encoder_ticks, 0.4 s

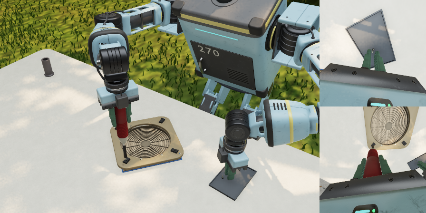R joints 123 13 -85 65 91 -97 -8, 609 -77 211, 0 -1 -100, -87 49 0, 36. L joints 110 50 -100 112 -102 77 -157, 458 235 28, 0 0 -100, 64 77 0, 11. Torso joints 383. Base. Camera 1142 477 837, -63 -48 -61, -59 81 -2
3445,2196,1084,2786,3081,940,1953,36,3295,2620,915,3322,892,2925,266,11,383,0,0,2048

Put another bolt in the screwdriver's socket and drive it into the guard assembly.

3438,2198,1083,2792,3076,945,1956,26,3279,2613,909,3314,871,2912,275,11,383,0,0,2048
